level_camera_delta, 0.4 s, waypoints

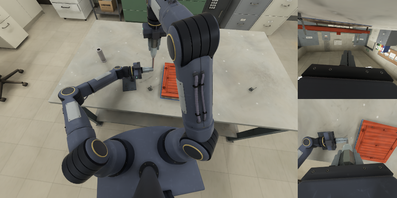R 27 424 534, 0 100 0, 99 0 14, 34. L 19 596 533, 99 0 14, -14 0 99, 1. Base. Camera 689, 0 89 45, 100 0 0

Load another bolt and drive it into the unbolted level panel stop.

R500499500500500499467 L500500500500500500506 B500500500
